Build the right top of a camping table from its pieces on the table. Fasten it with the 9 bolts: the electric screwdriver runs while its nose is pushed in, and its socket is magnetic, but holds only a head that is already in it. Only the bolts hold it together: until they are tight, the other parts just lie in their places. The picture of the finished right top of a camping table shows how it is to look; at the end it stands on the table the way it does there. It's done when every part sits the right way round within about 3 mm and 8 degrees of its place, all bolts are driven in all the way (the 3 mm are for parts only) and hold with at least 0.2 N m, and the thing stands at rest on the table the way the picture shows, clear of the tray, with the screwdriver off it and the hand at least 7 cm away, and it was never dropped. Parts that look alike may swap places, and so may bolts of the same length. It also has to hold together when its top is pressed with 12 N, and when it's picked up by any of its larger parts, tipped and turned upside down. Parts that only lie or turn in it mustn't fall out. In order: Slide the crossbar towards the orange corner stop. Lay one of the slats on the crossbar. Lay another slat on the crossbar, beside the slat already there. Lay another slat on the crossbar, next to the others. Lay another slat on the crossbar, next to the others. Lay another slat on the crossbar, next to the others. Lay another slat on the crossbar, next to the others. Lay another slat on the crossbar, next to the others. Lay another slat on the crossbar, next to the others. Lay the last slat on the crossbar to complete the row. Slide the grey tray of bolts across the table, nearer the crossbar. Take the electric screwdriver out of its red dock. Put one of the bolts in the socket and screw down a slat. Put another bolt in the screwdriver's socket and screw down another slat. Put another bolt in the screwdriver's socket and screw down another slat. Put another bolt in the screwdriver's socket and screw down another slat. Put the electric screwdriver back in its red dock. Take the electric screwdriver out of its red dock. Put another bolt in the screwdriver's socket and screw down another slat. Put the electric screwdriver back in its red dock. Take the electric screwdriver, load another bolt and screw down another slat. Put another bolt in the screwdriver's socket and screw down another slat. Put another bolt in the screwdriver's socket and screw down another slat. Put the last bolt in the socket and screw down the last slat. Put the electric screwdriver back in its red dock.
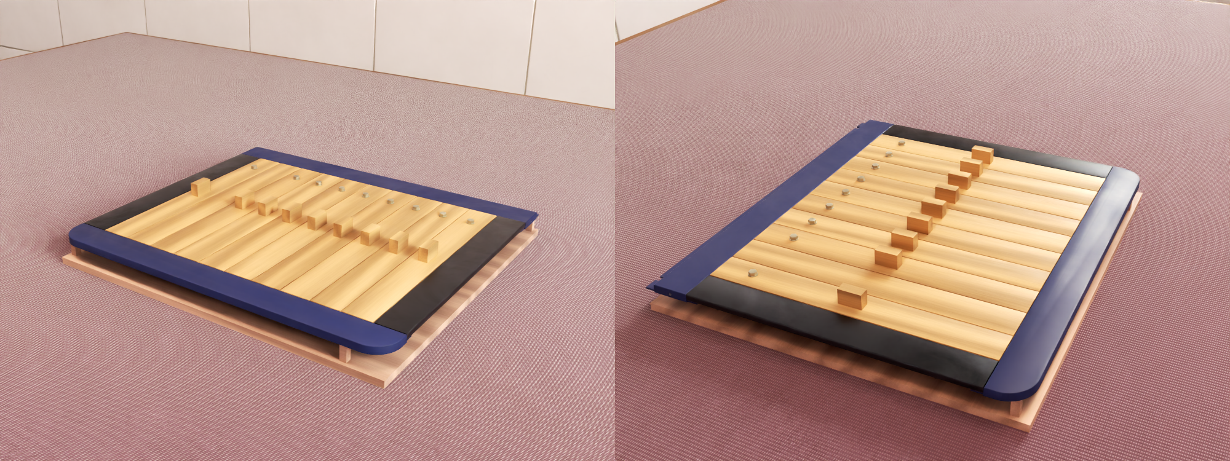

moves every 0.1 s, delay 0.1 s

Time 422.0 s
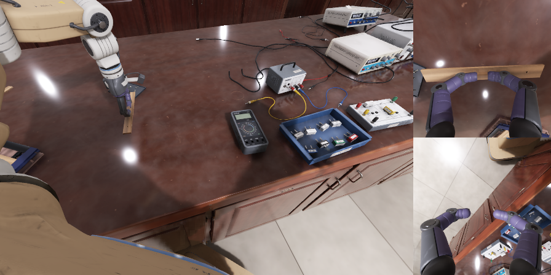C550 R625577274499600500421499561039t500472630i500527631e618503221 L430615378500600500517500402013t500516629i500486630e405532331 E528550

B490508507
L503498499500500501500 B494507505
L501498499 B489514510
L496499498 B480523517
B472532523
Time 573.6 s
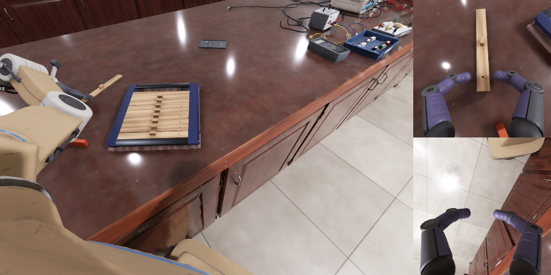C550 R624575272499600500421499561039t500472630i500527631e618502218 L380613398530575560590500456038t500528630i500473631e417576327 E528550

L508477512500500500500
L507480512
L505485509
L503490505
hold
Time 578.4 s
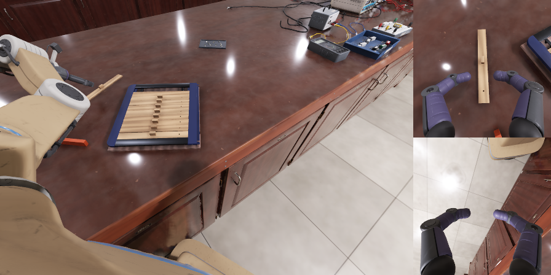C550 R624575272499600500421499561039t500472630i500527631e618502218 L384605405530573561590500456036t500527630i500474631e418571330 E528550

L502504502506500497500t500494498i500509497
L503505502507500497500t500489495i500518491
L504505502507500497500t500484491i500524485
L503504502506500498500t500486493i500520488
L502502501505500498500t500490497i500512496
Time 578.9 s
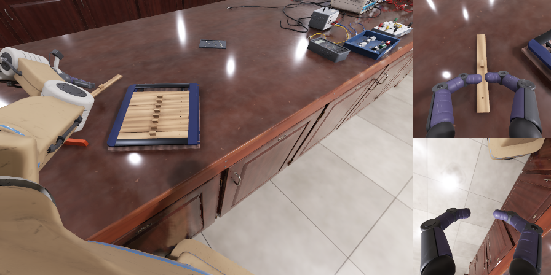C550 R624575272499600500421499561039t500472630i500527631e618502218 L385608406534565568590500456000t500510623i500496620e420571330 E528550

L501501500t500507507i500489510
hold
hold
hold
Li500498501
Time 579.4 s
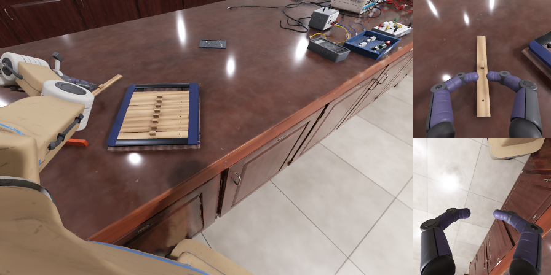C550 R624575272499600500421499561039t500472630i500527631e618502218 L385609407535562570590500456014t500516630i500486630e421571331 E528550

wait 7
L501498499
L502500502
L504501506
L507504511
L509506515
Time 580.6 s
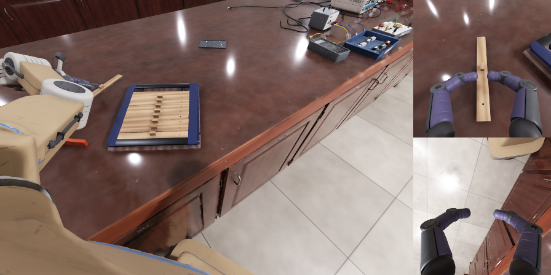C550 R624575272499600500421499561039t500472630i500527631e618502218 L386610409535562570590500456015t500517630i500485630e421570331 E528550

L509509517
L508510515
L505510509
L503508504
L501506501
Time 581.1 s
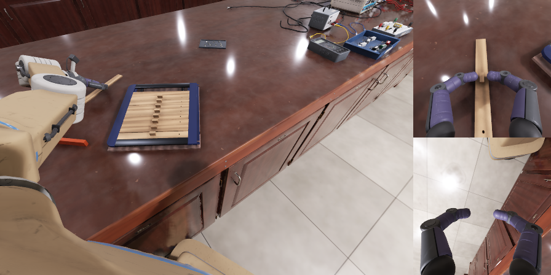C550 R624575272499600500421499561039t500472630i500527631e618502218 L390616416535562570590500455015t500517630i500485630e419567332 E528550

L501504499
hold
hold
hold
Lt500495500i500505500
hold
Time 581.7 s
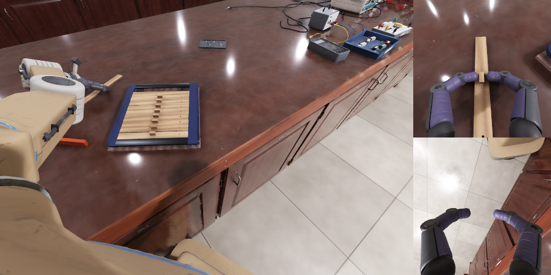C550 R624575272498600500421499561039t500472630i500527631e618502218 L390617417535562570590500456015t500516630i500485630e418568332 E528550

Lt500495500i500505500
L500499499t500500499i500502498
Lt500497497i500508495
Lt500493495i500514491
Lt500492495i500515491
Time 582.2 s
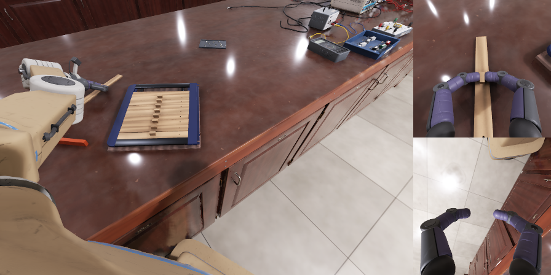C550 R624575272499600500421499561039t500472630i500527631e618502218 L390618417535562570590500456003t500511628i500491629e418568331 E528550

Lt500491495i500515491
hold
hold
Lt500490495
Li500516491
hold
Li500516490
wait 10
L501497499
L501495499
L500492499
L500487498
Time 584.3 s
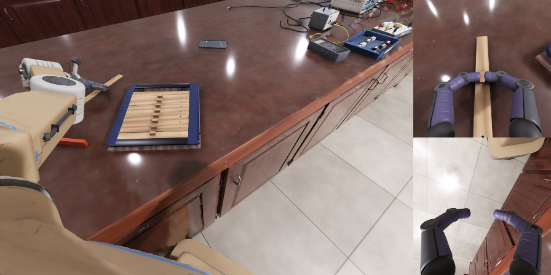C550 R624575272499600500421499561039t500472630i500527631e618502218 L390617417535562570590500456003t500510629i500491630e419568332 E528550

L500484498e501493503
L501486498
L500489498
hold
hold
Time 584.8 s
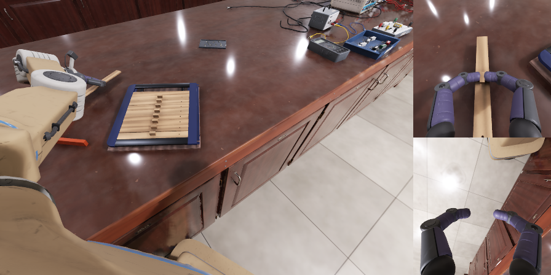C550 R624575272499600500421499561039t500472630i500527631e618502218 L390611416534562570590500456003t500510629i500491630e419565333 E528550

hold
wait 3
R500496498 L500494499
R500490498e499492503 L500488499e500493499
R500482499e498483503 L501481498e500485498
R500476499e498476503 L501475498501500500500e500478497
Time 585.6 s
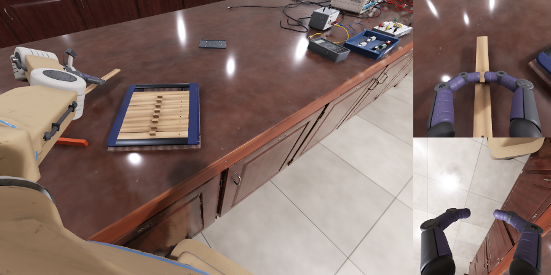C550 R624574272499600500421499561039t500472630i500527631e617500218 L390610417535562570590500456003t500510629i500491630e420564332 E528550

R500473498e498473503 L501472498e499474497
R500468498e498469503 L501467499e498469496
R500465499e499466503 L500464499e498466496
R500466499e501465504 L500465498e498466494
R500466499e502464504 L501465498e499466493
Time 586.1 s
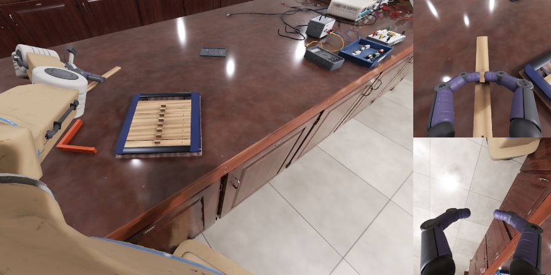C550 R625571274499600500421499561039t500472630i500527631e616498220 L391608419535562571590500456003t500510629i500491630e420562334 E528550

R501470498e505466504 L501468498e499469492
R501475499e507469504 L500473498e499473491
R500481499e508474505 L500479498e500479491
R500487499e508481505 L501486498e501487491
Re508490504 Le501495492
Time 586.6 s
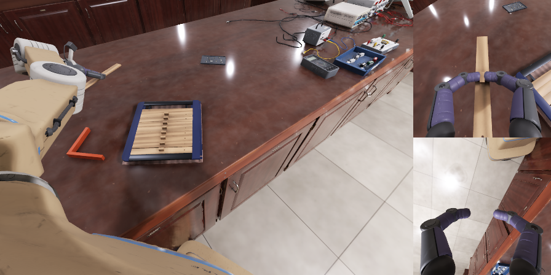C550 R625571275499600500421499561039t500472630i500527631e616498221 L392607420535562570590500456003t500510629i500491630e420563334 E528550

L501497498500500500500
hold
hold
hold
hold
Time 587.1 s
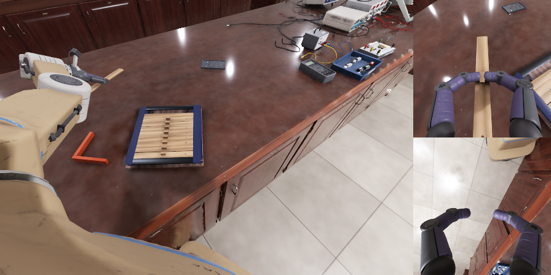C550 R626575275498600500421499561039t500472630i500527631e618502222 L392612420535562570590500455003t500510629i500491630e421568333 E528550

B501500500
B504498500
B509496500
B514493500
B519491500
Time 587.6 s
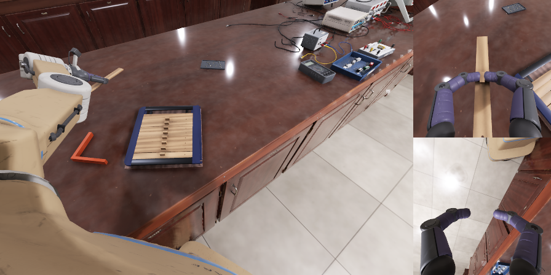C550 R626575275499600500421499561039t500472630i500527631e619502223 L392611420535562570590500455003t500510629i500491630e422568334 E528550

B524489500
B528487500
B532485499
B537482499
B539481500
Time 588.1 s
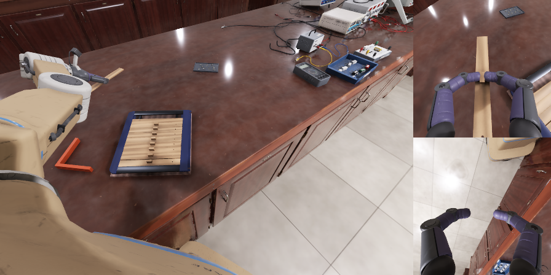C550 R626575275499600500421499561039t500472630i500527631e618502222 L392611420535562570590500455003t500510629i500491630e421568333 E528550

B542480500
B545479500
B546479499
B547478499
B549477500
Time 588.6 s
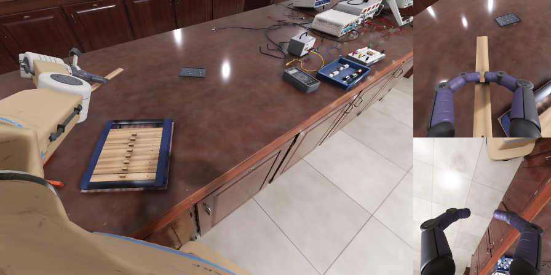C550 R626575275499600500421499561039t500472630i500527631e620502224 L392611420535562570590500455003t500510629i500491630e423568335 E528550

B548477500
B547478499
B545479499
B545479500
B543480500
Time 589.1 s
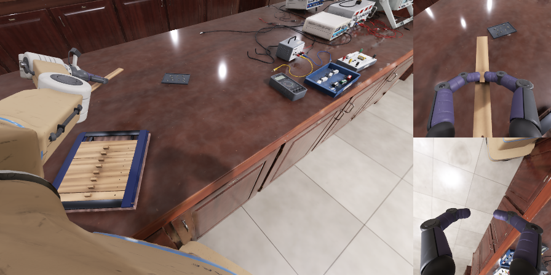C550 R626575275499600500421499561039t500472630i500527631e618502222 L392611420535562570590500455003t500510629i500491630e421568333 E528550

B539481500
B536483500
B532485500
B528487499
B524489499
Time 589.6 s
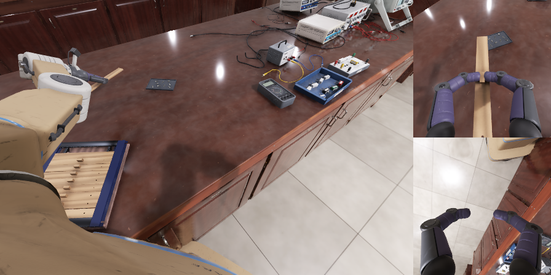C550 R625575275498600500421499561039t500472630i500527631e617502221 L392611420535562570590500455003t500510629i500491630e420568333 E528550

B519491500
B514493500
B509496500
hold
hold
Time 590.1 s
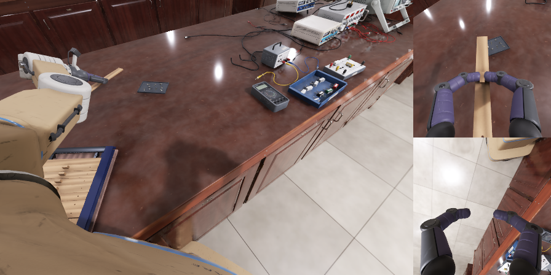C550 R625575275498600500421499561039t500472630i500527631e617502221 L392611420535562570590500455003t500510629i500491630e420568333 E528550

hold
hold
hold
L501498499
hold
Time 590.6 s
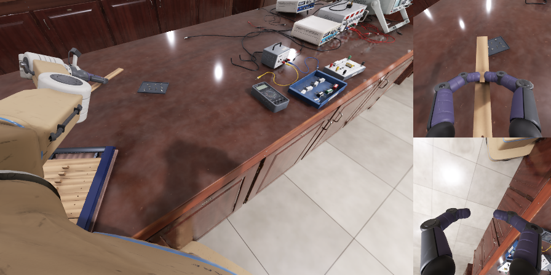C550 R626575275499600500421499561039t500472630i500527631e618502222 L392611420535562570590500455003t500510629i500491630e421568333 E528550

hold
hold
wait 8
L502499497500499500500
L504501494500498500500
L509505489500496500500
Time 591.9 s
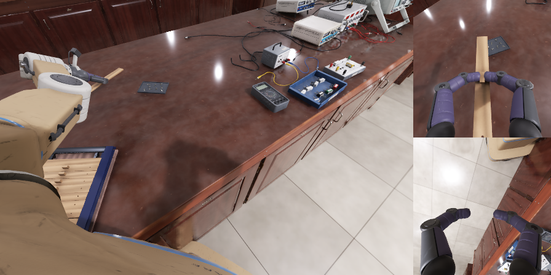C550 R626575275499600500421499561039t500472630i500527631e618502222 L392612420535562570590500456003t500510629i500491630e421568333 E528550

L514509483500493500500
L520515477500489500500
L526520471500486500500
L529524466500484500500
L530525464499483500500
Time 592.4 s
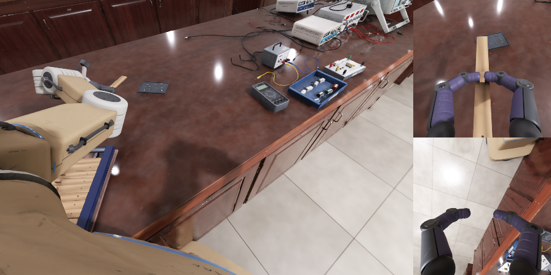C550 R626575275499600500421499561039t500472630i500527631e618502222 L400618410523562575596500470003t500510629i500491630e442578330 E528550

L530526464499483500500
L529526465499483501500
L528527466499484501500
L523526472499486500500
L519526478499489500500
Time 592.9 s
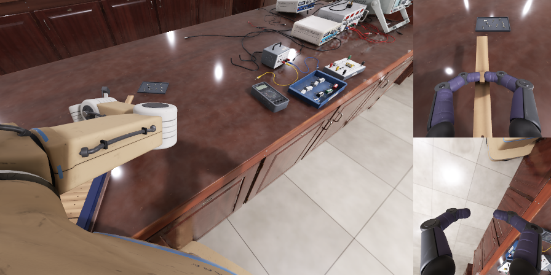C550 R625575275499600500421499561039t500472630i500527631e617502222 L414632392500562578600500500003t500510629i500491630e473575321 E528550

L515526483499491500500
L510524489500494500500
L505521494
L501516497
L499511498
